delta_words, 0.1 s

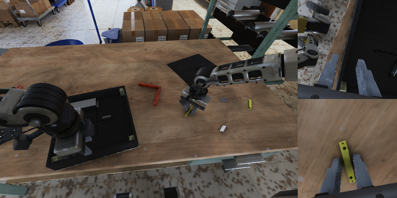R 199 505 350, 0 100 0, -78 0 63, 22. L -191 389 140, 0 100 0, -28 0 96, 32. Base. Head -5 50. Camera 1277, 0 77 64, 100 0 0

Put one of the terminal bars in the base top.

R right 0 close 22 L tipaway 0 E500500
